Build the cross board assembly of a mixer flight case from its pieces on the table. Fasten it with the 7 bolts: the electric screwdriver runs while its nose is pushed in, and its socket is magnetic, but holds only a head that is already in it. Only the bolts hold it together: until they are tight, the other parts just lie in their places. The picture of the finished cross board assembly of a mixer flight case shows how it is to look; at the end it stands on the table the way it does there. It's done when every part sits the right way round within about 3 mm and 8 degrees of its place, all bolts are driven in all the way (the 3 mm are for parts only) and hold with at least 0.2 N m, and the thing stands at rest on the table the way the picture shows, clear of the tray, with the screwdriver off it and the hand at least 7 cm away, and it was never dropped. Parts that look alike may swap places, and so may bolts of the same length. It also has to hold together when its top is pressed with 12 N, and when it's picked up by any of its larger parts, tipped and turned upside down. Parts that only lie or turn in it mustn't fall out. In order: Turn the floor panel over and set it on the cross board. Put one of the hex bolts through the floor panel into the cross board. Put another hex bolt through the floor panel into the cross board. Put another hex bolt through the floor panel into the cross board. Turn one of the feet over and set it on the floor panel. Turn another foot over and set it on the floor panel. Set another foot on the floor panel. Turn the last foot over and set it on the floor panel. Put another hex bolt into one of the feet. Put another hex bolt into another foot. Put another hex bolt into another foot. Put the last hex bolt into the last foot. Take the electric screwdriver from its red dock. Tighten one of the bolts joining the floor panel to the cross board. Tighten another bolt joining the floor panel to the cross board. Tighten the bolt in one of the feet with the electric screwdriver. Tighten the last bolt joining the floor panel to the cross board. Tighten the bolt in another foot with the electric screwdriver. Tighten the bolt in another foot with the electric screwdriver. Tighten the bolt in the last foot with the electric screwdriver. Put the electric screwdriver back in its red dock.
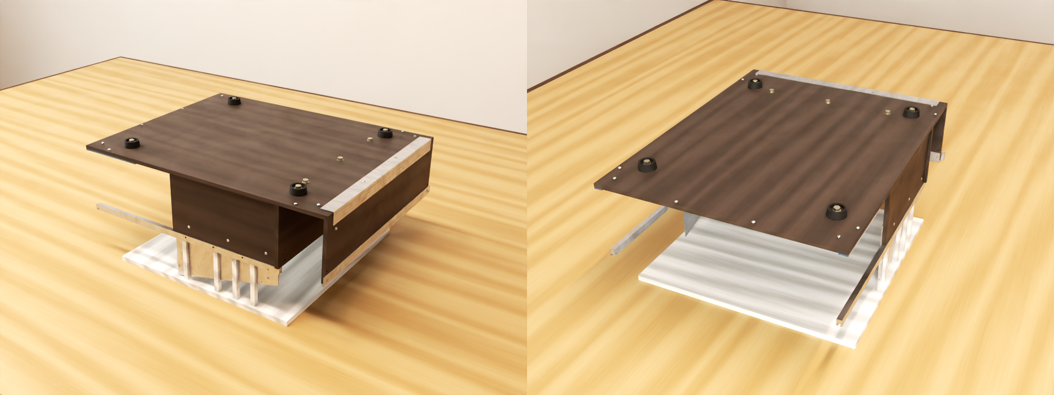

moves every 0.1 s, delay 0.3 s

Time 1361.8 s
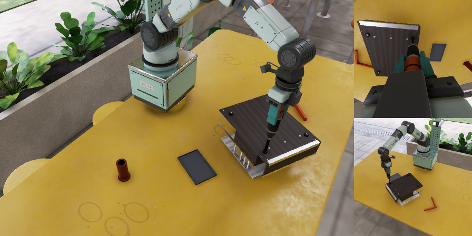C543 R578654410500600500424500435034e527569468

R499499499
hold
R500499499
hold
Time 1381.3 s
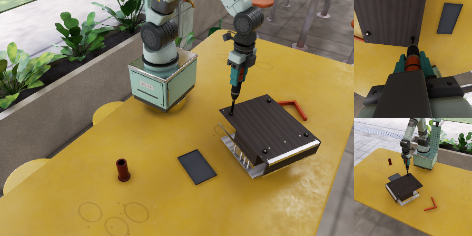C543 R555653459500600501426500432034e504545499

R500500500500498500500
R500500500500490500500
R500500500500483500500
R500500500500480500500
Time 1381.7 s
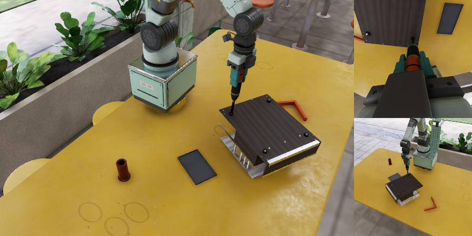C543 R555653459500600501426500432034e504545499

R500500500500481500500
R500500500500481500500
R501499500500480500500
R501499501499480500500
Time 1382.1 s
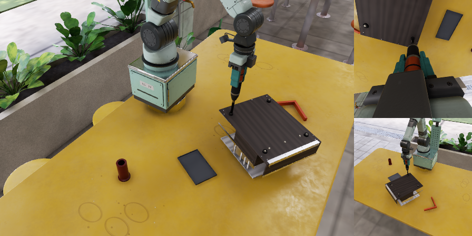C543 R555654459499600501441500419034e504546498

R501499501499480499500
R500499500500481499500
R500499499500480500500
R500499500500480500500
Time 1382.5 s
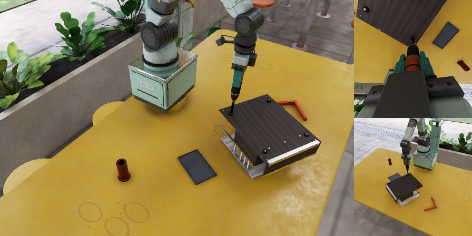C543 R555654459499600501466500406034e504546498

R500499500499480500500
R500499500499481499500
R500499500500483499500
R500499500500490500500
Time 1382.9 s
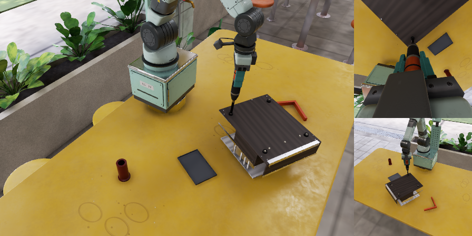C543 R555654459499600501494501400034e504546497

R500499501
R499499501
hold
R499500500
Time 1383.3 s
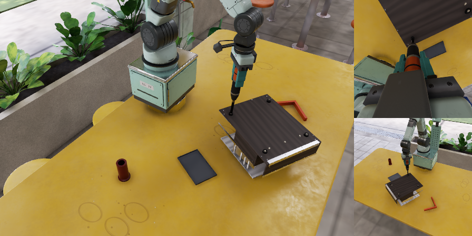C543 R555654459499600501516501401034e503546497

hold
hold
hold
hold
hold
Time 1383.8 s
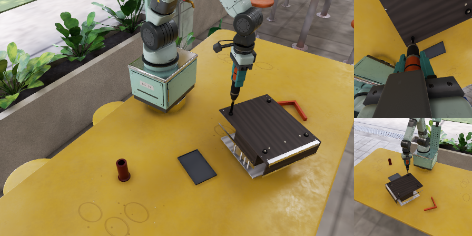C543 R555654459499600500517500402034e503545497

hold
hold
hold
hold
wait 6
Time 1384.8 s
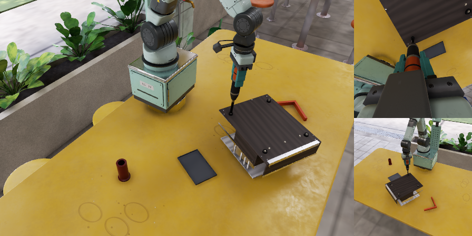C543 R555654460499600500517500401034e503545497

hold
hold
hold
hold
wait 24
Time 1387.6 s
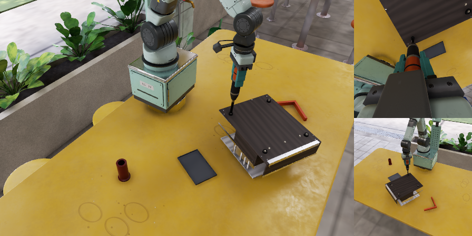C543 R555654460499600500517500401034e503545497

hold
hold
hold
hold
hold
hold
hold
hold
hold
hold
hold
hold
R500499500
R500498500
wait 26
R499499500500500499500
hold
hold
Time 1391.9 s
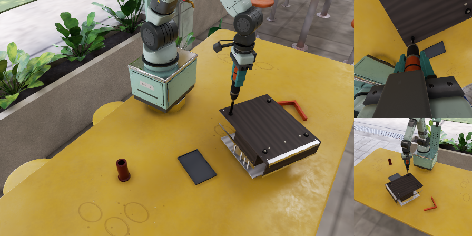C543 R555653460499600500517500401034e503545497

hold
hold
R500500500
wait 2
R500499499
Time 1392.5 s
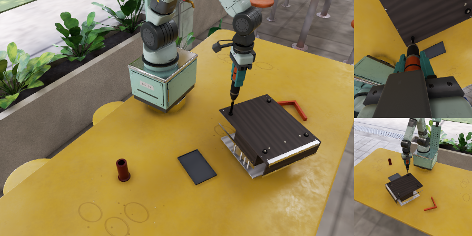C543 R554653459500600500517500401034e502545498

hold
hold
R501500500
hold
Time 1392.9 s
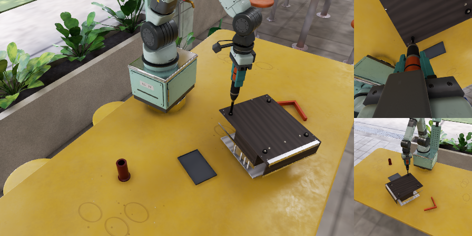C543 R554654459500600500517500402034e502545497

R500499501
R500499501
R500499501
hold
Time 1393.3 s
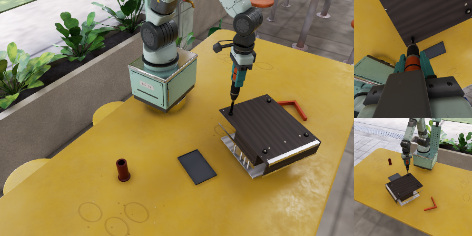C543 R555654459499600501517501401034e503545497

R499500500
hold
R498499500
R499499500
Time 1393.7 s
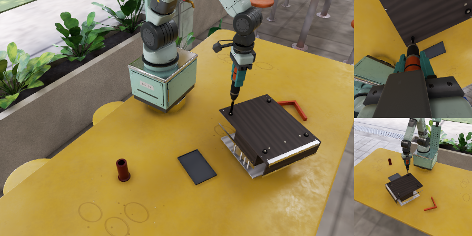C543 R555654460499600500517500401034e502545498

R499500499
R500500499
hold
hold
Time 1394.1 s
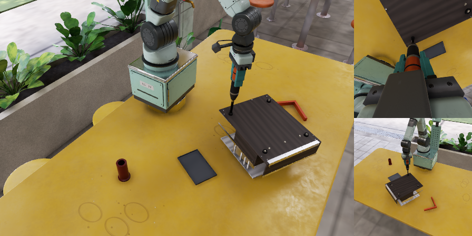C543 R554654460500600500517500401034e502545498

R501499500
hold
R500500500
hold
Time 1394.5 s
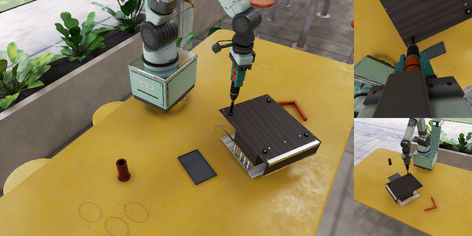C543 R554654459500600500517500401034e502545498

hold
hold
hold
hold
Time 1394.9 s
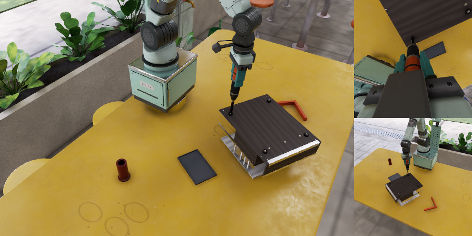C543 R554654459500600500517500401034e502545497

hold
hold
R500500500
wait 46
R500501500
R500502500
R500503500
R500503500
R500503500
R500504500
hold
